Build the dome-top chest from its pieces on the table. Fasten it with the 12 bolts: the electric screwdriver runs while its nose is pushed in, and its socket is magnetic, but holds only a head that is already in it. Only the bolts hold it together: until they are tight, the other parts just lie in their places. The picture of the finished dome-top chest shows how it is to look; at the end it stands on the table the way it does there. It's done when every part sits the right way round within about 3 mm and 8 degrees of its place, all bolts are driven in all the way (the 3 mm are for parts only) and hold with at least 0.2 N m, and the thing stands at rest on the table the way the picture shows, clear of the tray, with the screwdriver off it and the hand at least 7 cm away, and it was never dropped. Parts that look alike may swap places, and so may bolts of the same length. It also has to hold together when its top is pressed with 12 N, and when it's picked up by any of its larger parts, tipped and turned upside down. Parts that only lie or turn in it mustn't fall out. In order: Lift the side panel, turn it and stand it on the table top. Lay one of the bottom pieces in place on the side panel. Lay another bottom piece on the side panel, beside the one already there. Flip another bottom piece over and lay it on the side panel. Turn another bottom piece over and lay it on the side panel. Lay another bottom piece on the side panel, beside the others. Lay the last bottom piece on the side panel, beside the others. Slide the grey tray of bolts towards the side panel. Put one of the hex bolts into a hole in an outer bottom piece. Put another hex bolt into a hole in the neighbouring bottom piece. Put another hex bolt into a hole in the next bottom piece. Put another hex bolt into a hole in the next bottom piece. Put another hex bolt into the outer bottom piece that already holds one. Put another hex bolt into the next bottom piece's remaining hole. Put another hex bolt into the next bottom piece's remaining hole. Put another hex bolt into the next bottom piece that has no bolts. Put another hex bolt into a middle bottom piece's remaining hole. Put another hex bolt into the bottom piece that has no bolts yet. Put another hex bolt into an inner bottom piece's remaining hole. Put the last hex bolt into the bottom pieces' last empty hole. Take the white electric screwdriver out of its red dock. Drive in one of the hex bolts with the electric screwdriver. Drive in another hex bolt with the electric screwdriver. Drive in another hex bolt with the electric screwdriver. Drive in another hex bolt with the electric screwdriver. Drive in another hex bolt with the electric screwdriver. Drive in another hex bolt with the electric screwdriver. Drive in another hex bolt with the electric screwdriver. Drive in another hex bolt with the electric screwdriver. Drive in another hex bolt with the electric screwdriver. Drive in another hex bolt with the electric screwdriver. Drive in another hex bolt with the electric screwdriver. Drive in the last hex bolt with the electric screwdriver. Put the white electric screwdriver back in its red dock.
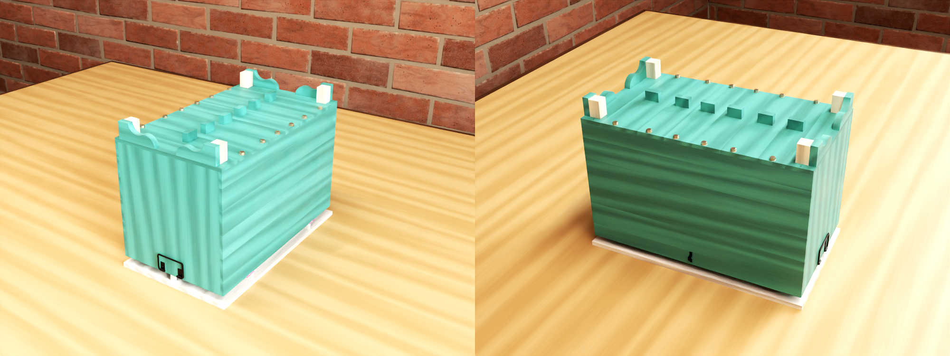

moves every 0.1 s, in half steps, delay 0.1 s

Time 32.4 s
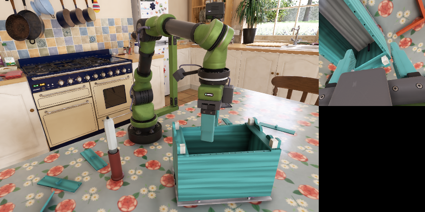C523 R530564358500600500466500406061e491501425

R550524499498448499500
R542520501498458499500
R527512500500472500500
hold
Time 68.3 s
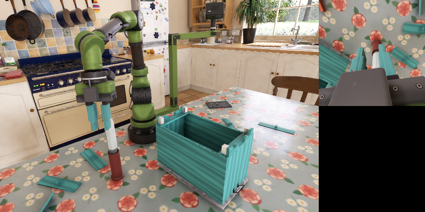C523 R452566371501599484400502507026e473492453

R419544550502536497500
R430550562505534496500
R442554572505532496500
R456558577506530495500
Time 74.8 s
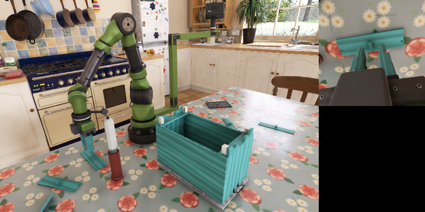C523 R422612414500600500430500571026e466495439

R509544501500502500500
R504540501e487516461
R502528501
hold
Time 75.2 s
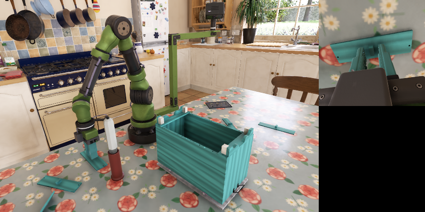C523 R424621414500600500431500572026e463498431

R500502500
hold
R500500500500500500474
hold
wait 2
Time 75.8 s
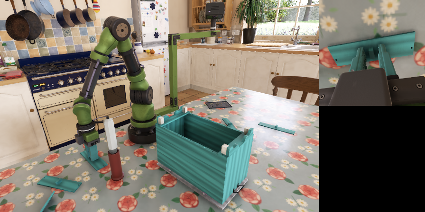C523 R424622414500600500431500572025e462499430

hold
hold
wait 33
R500486500
R500466497498500499500
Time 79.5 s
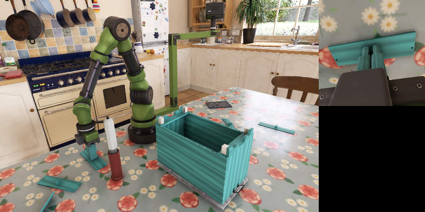C523 R424622414500600500431500572007e462499430

R499442487497502500500
R498422476497506500500
R497412460494510501500
R496412445490516500500
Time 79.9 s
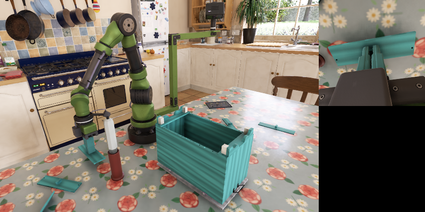C523 R424611411499600498432501573007e468495440

R501418431488520499500
R509422420487520501500
R520428415487518501500
R528436414487518501500
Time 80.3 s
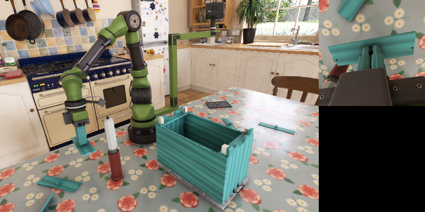C523 R424593397498600490442507581007e471493450

R537444413487520501500
R543450410488520499500
R549456409488520499500
R554460413488520499500
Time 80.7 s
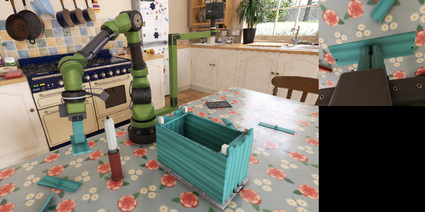C523 R432580379496598482454514588007e472493450

R561464420490522497500
R570468428492524497500
R581472440494526495500
R590476455496526492500
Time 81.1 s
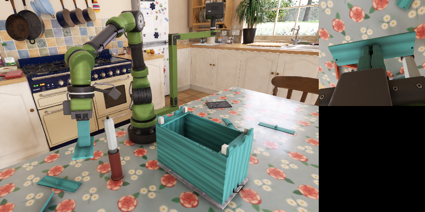C523 R446572362495597476470521593007e474493445

R596478471500528490500
R601480484503530490500
R601482497504530491500
R601484504505530489500
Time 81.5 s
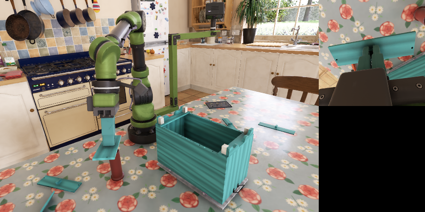C523 R466567355496597477491523597007e477494444

R602486510507532490500
R603486516507532490500
R605486520507532490500
R605486522507532490500
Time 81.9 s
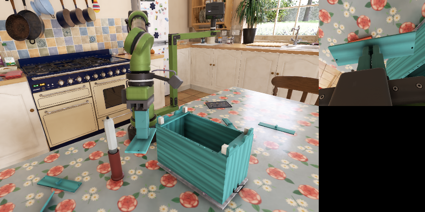C523 R488564358498598482515518597007e480494444

R605490525508530493500
R604494527508530493500
R603498528508532493500
R603502528508532493500
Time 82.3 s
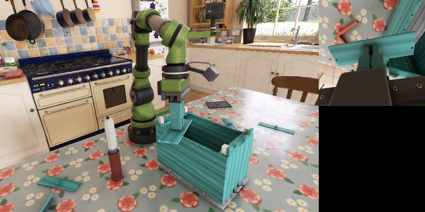C523 R510562363500599488538511592007e485494442

R602506530508532493500
R602510530508534496500
R592522527510532497500
R575540526508530499500
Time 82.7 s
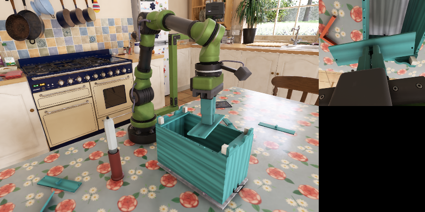C523 R532563370502600494559504580007e492496439

R550550519507524500500
R523550509504516501500
R504536501502508501500
hold
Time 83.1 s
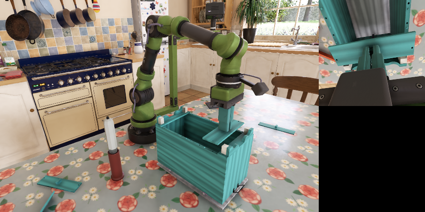C523 R544572374501600499572500569007e499499436

hold
hold
R500500500
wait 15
R500504500
R500512497
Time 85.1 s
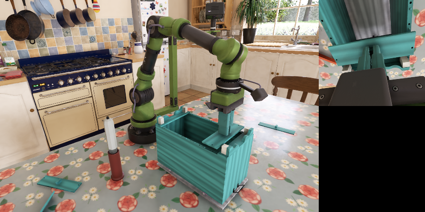C523 R544574374500600499573500568007e499499436

R500514497
R500512500
R501508498
hold
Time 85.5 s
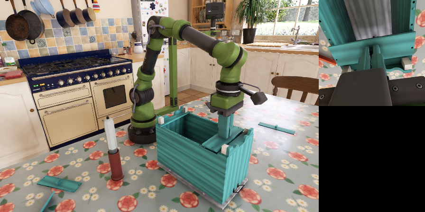C523 R544577374500600499573500568007e500500435

R501504498
R501504498
R500504500
R502504501
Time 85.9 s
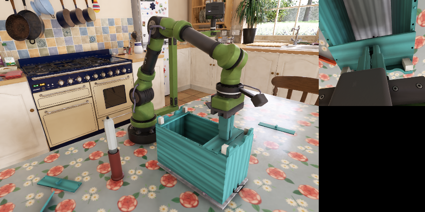C523 R544578373501600499573500568007e500500435

hold
hold
R499504502
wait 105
R500504500502500501515
R500504500502500501507
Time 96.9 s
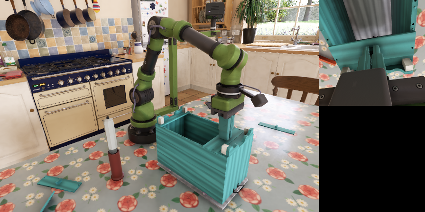C523 R544578373501600499573500568007e500500435

hold
hold
hold
hold
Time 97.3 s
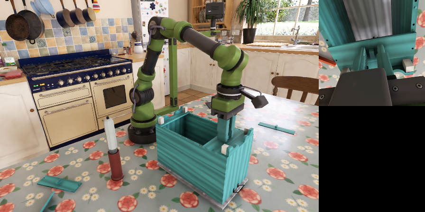C523 R544578373500600500573500568019e500500434

hold
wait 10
R500498500
R500484500
R502464501500500500513
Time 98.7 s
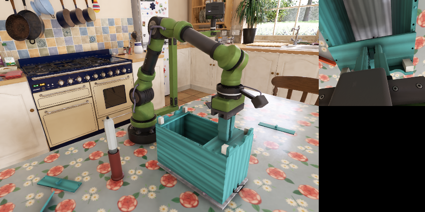C523 R544578373500600500573500568014e500500434

R513444509501494496500
R526432522502486494500
R548444540507476490500
R570470556509468487500
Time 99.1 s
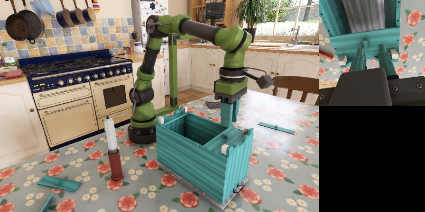C523 R548566377503600501568497573027e499499436

R580494566511462485500
R582508570509460484500
R581516569509462484500
R582518567509464484500
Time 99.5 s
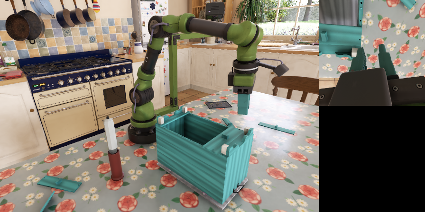C523 R565565391512599510545485588027e501499438

R582520565508464486500
R580524563508464486500
R579526565506466485500
R579526565503466485500
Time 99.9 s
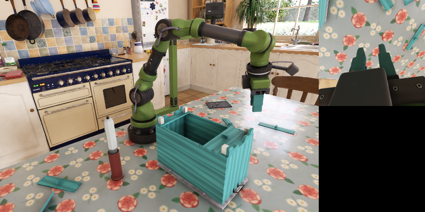C523 R582569405518596520518477596027e507502437

R577526564503466485500
R576528566503466485500
R576530566501468486500
R576532568498468486500
